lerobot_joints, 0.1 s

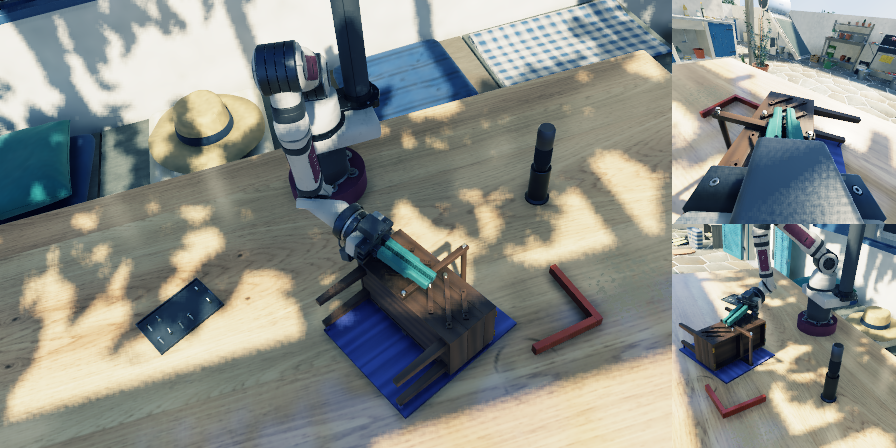R joints 13 47 143 102 101 139, 410 86 139, 80 56 -22, 58 -81 3, 6. Camera 971 -83 947, -67 5 -74, 24 96 -14
{"j1.pos": 13.0, "j2.pos": 46.9, "j3.pos": 143.1, "j4.pos": 101.7, "j5.pos": 101.2, "j6.pos": 139.4, "grip.pos": 8}

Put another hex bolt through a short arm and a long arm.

{"j1.pos": 13.0, "j2.pos": 47.5, "j3.pos": 142.9, "j4.pos": 101.5, "j5.pos": 101.6, "j6.pos": 139.0, "grip.pos": 0}
